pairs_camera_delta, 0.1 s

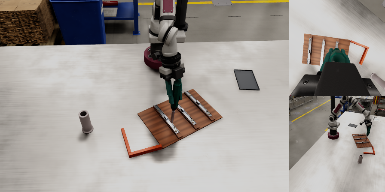R 115 9 894, 17 84 51, -84 39 -38, 27. Camera 1591, 0 -70 -72

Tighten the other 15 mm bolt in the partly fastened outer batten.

position x=+11 y=+18 z=-14 rotation rx=-2.5 ry=-0.2 rz=-2.6 grip=-27
